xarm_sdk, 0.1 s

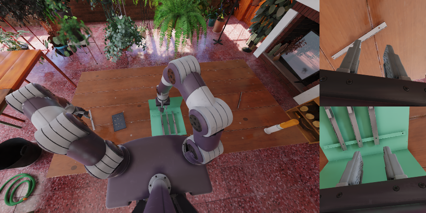R 397 -73 879, 0 -1 -100, 0 100 -1, 40. L 366 494 868, -1 0 -100, -92 38 1, 44. Base. Camera 9 -6 1590, 49 -6 -87, -12 -99 0
right.set_servo_cartesian([396.9, -73.1, 879.5, -179.6, -0.3, -179.8])
right.set_gripper_position(366)
left.set_servo_cartesian([366.4, 493.9, 868.3, 179.7, -0.2, -112.5])
left.set_gripper_position(396)
base.move(0.0, 0.0, 0.0)

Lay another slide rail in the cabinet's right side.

left.set_servo_cartesian([373.3, 496.0, 860.0, 180.1, 0.3, -91.0])
base.move(-0.1, -0.2, 0.0)
